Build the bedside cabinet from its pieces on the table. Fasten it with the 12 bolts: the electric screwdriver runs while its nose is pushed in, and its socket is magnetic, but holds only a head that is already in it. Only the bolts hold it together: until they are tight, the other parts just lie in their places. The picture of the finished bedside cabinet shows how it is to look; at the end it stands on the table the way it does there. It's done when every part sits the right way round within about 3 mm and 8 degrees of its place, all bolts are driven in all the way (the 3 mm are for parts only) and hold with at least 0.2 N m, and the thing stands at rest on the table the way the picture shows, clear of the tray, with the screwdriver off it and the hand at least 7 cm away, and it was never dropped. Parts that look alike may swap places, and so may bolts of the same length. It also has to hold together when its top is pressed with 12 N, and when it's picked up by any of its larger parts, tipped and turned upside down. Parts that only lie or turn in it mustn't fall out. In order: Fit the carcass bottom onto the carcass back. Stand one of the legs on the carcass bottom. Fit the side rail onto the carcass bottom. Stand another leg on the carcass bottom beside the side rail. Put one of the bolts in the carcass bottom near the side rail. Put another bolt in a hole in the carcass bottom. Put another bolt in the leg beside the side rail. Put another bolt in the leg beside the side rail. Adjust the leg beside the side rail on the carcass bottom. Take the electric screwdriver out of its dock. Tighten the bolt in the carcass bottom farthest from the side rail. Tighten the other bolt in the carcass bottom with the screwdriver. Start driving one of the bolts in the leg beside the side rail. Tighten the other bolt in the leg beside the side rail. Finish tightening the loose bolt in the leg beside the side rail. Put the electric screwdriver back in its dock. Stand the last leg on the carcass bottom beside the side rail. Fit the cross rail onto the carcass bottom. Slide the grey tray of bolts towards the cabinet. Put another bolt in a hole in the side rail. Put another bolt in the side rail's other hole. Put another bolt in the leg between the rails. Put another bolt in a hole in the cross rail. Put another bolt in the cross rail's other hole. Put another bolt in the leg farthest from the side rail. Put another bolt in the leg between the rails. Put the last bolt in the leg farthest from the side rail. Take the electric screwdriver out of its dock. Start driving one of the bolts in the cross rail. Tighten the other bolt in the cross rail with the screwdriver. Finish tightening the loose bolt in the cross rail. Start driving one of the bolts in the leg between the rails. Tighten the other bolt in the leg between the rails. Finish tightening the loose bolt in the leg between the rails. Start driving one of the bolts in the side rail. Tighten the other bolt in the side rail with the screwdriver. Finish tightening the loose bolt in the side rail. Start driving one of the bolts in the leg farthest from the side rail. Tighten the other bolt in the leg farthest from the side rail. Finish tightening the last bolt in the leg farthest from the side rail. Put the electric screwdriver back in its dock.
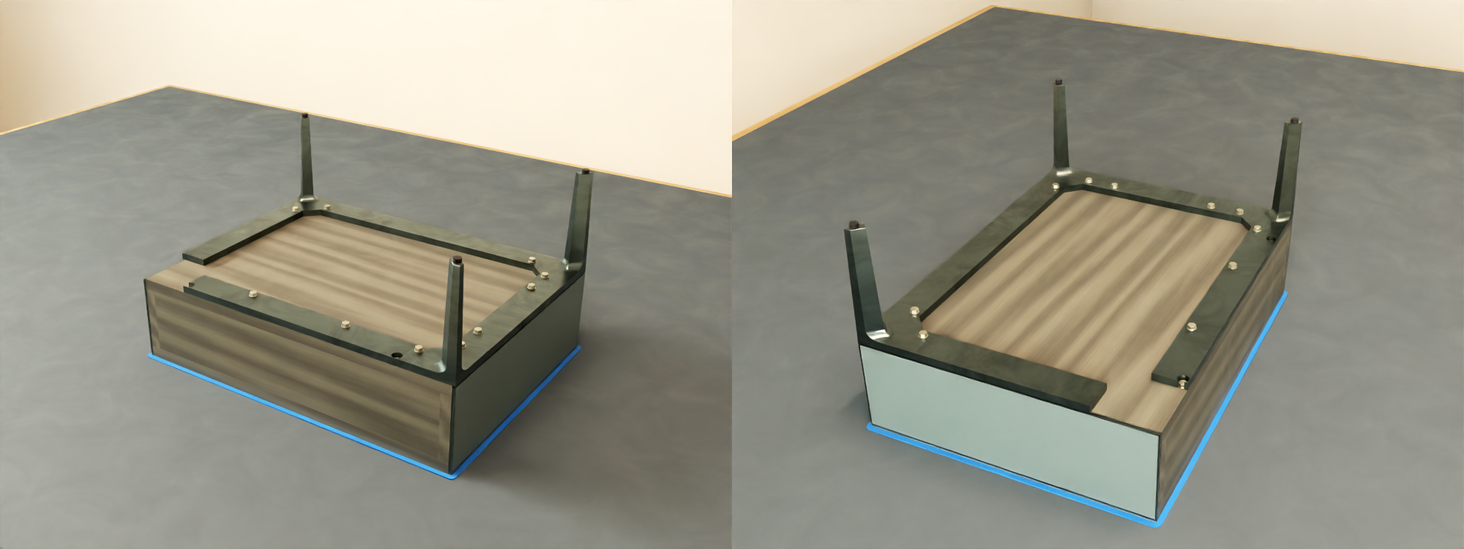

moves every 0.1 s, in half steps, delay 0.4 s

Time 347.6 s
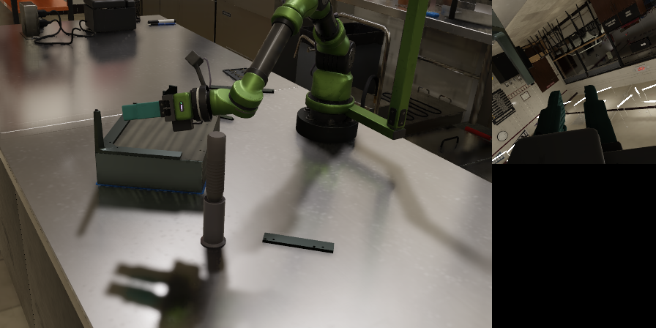C526 R450601501402519504490465407024e538550557

R534468453463500502500
R536470455464500500500
R537472459465500501500
R537476461465500501500
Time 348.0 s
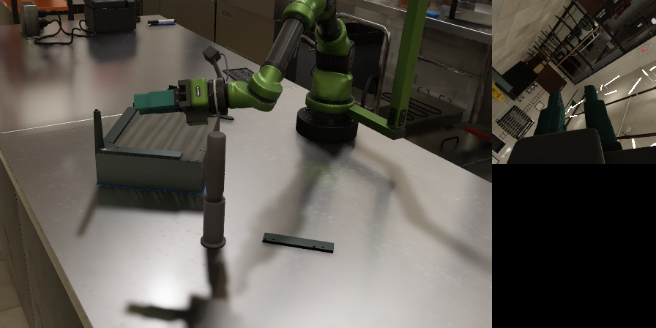C526 R458593490401515499492442419024e541550555

R536478465464502498500
R538482468464502496516
R538486468464502496500
R537490470464502494500
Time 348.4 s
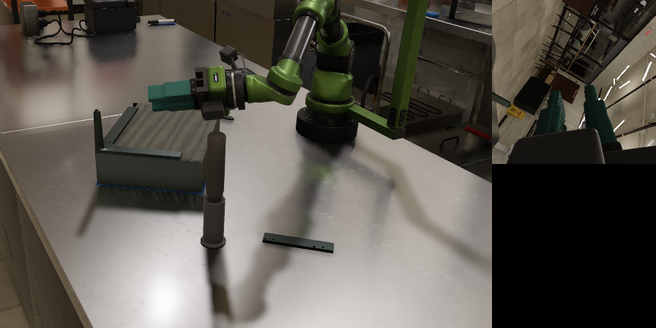C526 R466587480401515495492423437024e544552553

R537494472464502494500
R535496473464504494500
R535498473465504492500
R534498475465506490500
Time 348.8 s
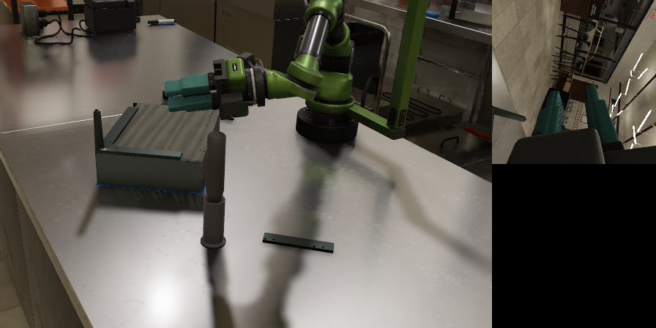C526 R474583473402516493488409461033e548553551

R534502479465506490500
R534506479465506490500
R533512481465508490500e504516490
R535514483467508491500
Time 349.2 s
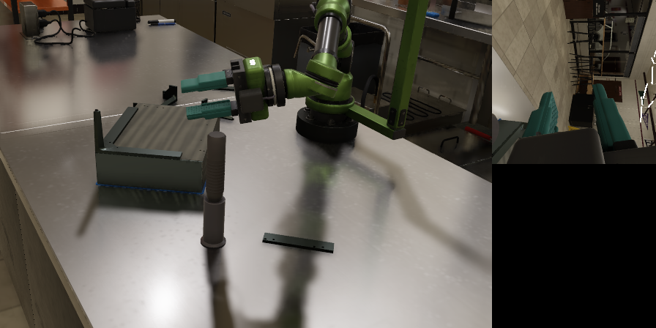C526 R481582468402519491482403486040e550556548

R533514485467508489500
R533518485468508487500
R531522487468510487500
R530524489467512489500
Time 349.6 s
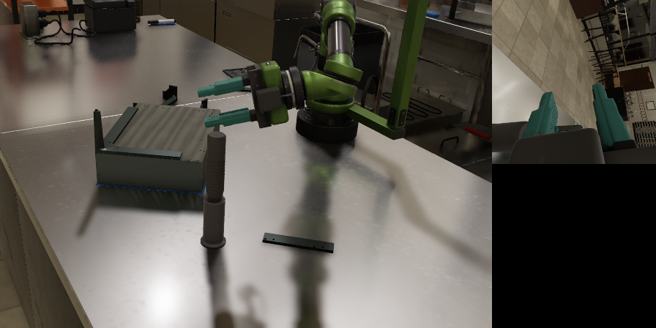C526 R489584464404525491474404513040e552559546

R532528489469512489500
R534530489470514487500
R532534491470514485500
R533538493470514485500
